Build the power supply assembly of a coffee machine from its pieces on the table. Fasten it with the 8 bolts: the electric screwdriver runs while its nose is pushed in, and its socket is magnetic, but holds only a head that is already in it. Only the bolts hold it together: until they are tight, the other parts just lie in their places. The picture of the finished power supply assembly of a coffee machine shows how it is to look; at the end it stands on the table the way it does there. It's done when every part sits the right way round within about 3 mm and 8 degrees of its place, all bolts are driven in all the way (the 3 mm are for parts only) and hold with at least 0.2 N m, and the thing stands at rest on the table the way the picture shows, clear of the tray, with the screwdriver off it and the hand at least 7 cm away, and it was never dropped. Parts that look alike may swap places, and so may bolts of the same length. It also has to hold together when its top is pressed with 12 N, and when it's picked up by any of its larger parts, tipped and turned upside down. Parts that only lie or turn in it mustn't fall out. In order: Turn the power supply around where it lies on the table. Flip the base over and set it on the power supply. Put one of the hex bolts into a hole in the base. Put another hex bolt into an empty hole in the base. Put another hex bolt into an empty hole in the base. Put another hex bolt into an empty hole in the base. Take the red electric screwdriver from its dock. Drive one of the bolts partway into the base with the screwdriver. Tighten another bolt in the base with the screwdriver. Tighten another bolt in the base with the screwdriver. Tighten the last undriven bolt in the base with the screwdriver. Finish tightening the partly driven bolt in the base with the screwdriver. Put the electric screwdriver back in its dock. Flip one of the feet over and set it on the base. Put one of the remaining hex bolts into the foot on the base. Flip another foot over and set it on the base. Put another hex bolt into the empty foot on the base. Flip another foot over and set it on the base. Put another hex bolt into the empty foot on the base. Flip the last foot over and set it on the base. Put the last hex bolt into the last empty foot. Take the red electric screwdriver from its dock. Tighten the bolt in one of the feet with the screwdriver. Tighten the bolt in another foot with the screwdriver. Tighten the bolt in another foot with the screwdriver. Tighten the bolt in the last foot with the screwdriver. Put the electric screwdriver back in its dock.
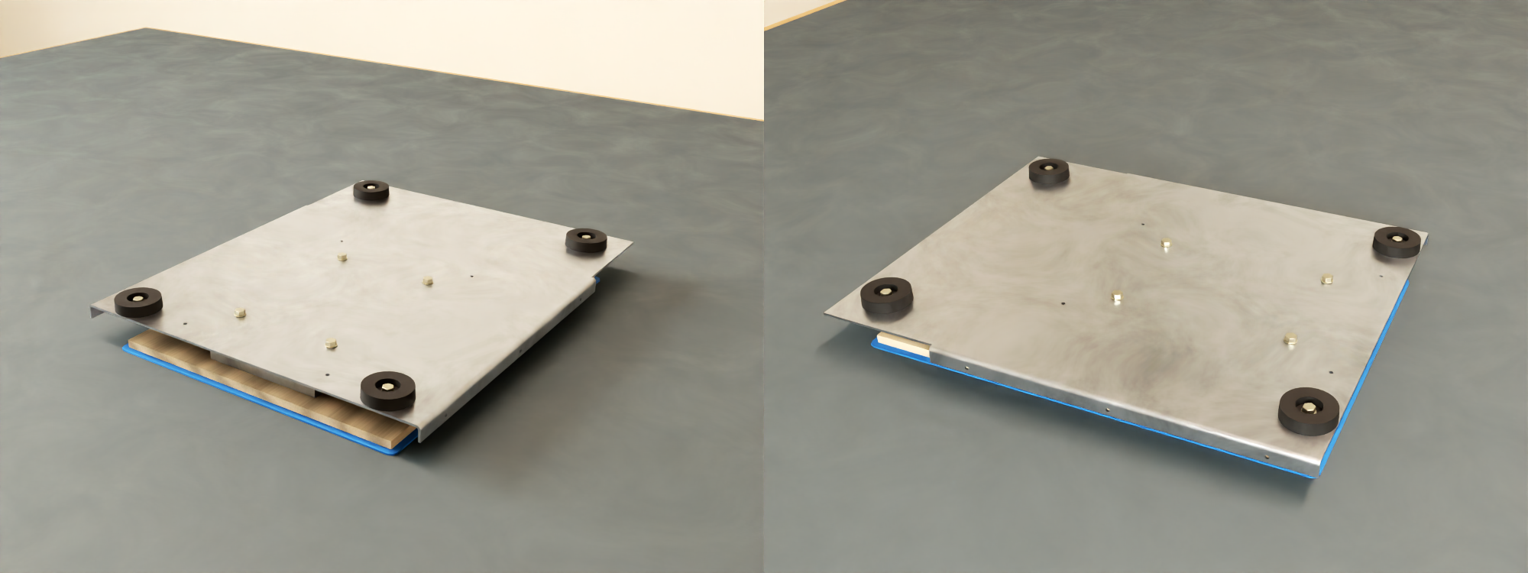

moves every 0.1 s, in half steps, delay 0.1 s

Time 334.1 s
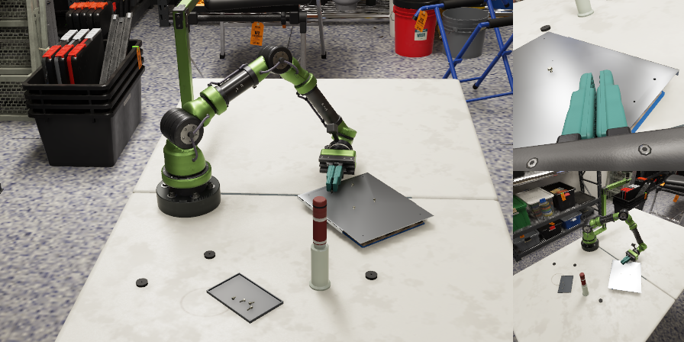C528 R538743680476520405403503525006e504670726

hold
hold
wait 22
R499502498
hold
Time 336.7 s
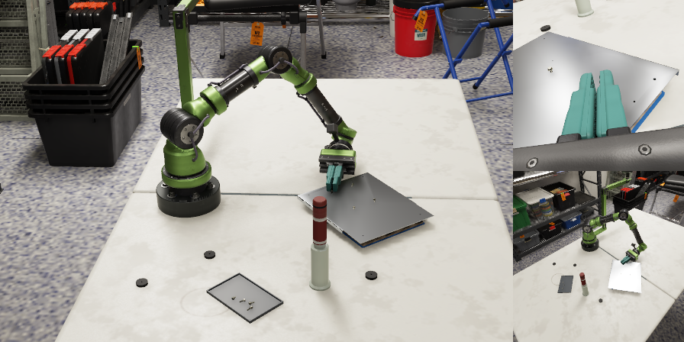C528 R538743680476520405403503525006e504670726

R499500496
R499500498
hold
R500502500
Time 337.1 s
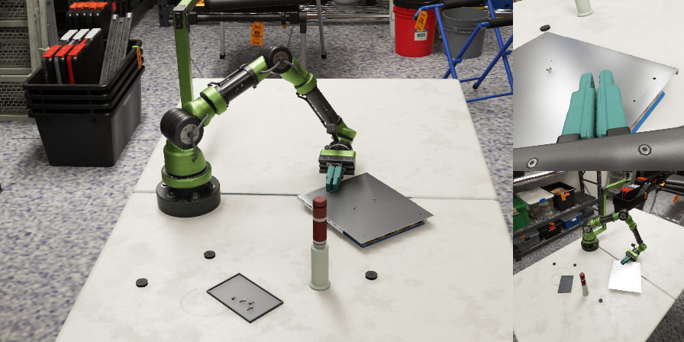C528 R538744680476520405403503525006e505670726

R500504500
hold
R500502500
hold
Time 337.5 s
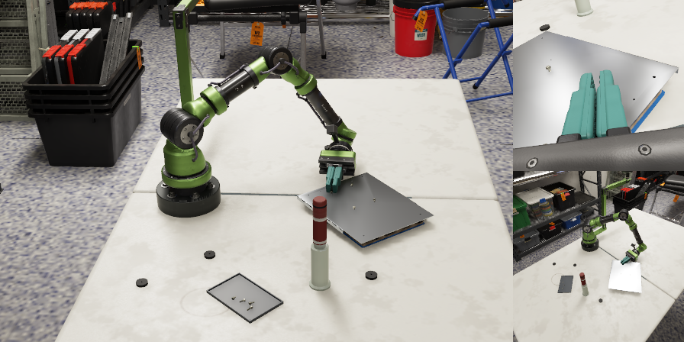C528 R538744680476520405403503525006e505671726

hold
hold
hold
hold
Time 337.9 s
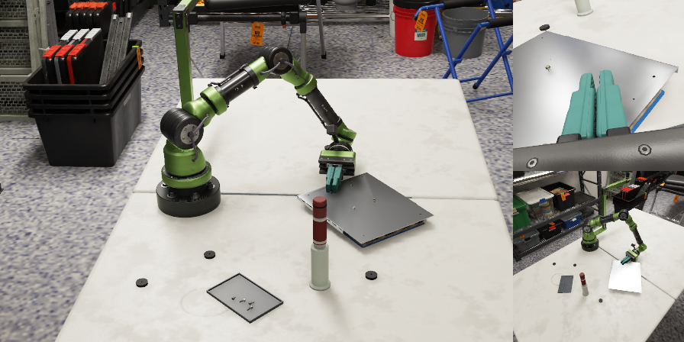C528 R538744680476520405403503525006e505671726

hold
hold
hold
hold
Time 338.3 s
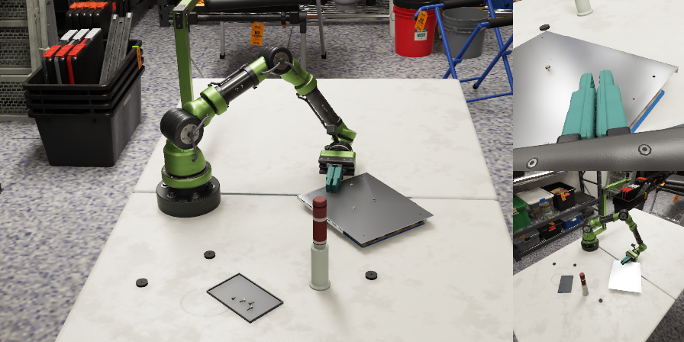C528 R538744680476520405403503525006e505671726

hold
hold
hold
hold
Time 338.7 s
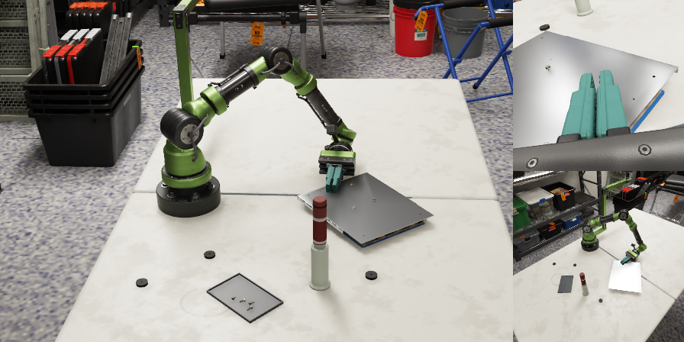C528 R538744680476520405403502525006e505671726

hold
hold
hold
hold
